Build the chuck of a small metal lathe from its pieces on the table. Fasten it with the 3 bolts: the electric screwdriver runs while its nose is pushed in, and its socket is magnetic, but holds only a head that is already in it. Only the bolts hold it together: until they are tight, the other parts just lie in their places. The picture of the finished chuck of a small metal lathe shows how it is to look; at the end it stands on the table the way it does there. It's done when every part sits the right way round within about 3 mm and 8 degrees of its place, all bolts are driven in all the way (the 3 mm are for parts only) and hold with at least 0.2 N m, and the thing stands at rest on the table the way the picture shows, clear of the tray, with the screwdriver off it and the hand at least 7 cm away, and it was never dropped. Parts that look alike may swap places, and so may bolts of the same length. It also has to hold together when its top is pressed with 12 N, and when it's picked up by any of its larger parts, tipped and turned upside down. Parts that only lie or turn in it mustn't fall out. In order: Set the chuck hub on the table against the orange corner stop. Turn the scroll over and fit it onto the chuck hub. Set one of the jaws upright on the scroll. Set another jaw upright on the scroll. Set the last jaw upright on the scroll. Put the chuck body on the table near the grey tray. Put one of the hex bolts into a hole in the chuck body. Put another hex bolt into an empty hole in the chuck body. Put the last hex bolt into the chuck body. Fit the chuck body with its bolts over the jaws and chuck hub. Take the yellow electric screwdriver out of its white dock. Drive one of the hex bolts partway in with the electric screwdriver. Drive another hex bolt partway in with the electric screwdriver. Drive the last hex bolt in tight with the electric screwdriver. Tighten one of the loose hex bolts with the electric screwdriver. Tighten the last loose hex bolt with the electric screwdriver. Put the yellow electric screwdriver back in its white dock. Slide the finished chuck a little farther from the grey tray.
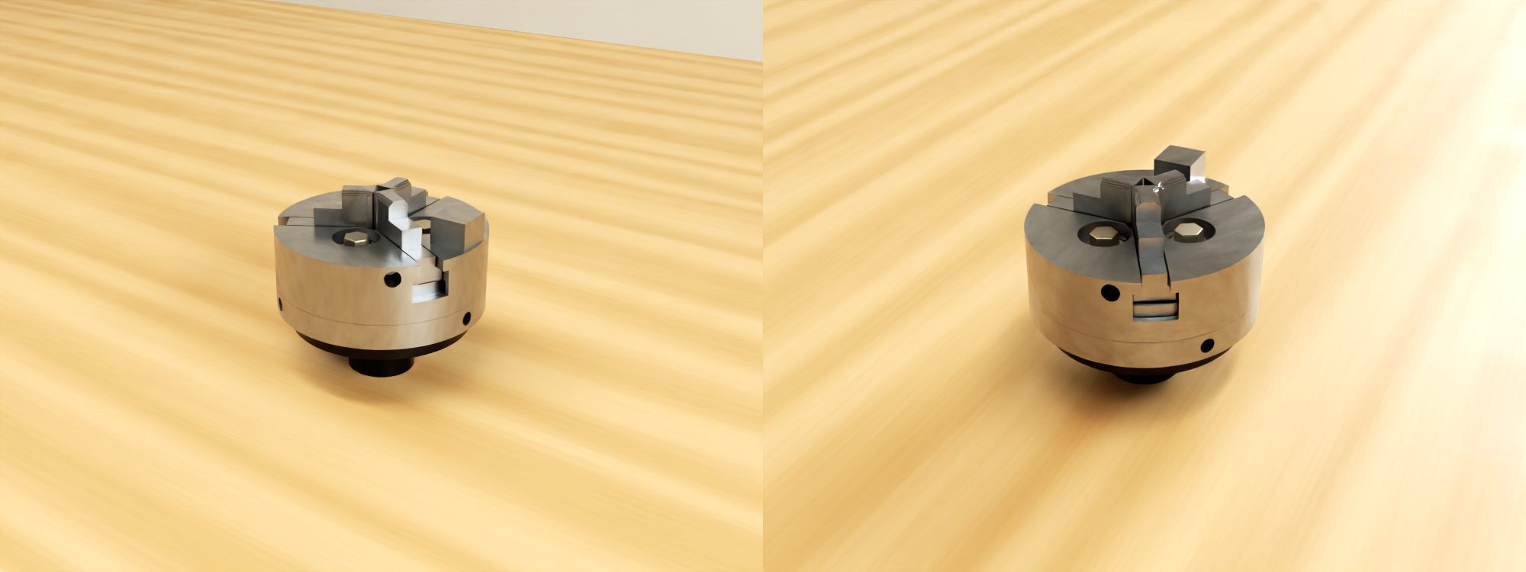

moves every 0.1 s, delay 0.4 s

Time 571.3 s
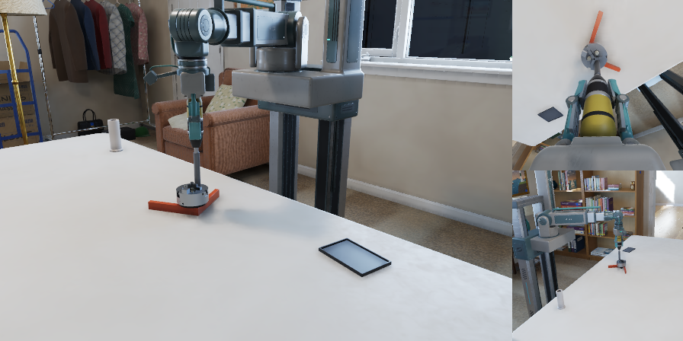C518 R463549482499600500489500599035e473492505

R499495496
R498497495
R497499494
R497499494
R497500494
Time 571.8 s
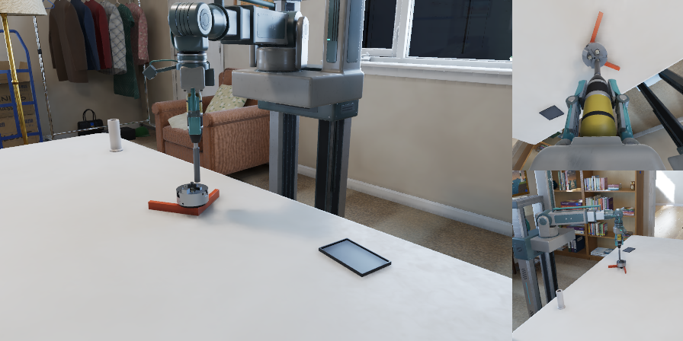C518 R463546481499600500489500599035e473490504

R497500494
R497499493
R497499493
R497498493
R497499494
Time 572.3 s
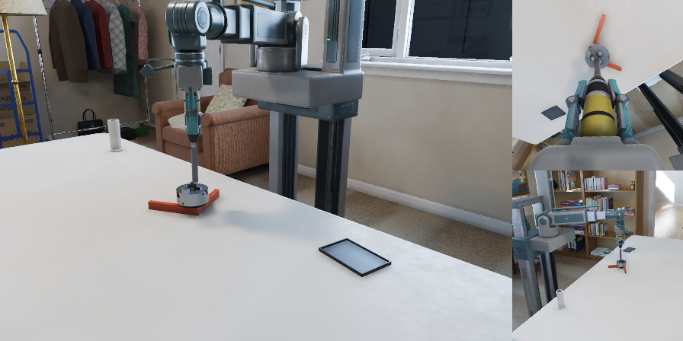C518 R462546478499600500489500599035e472490502

hold
hold
hold
hold
hold
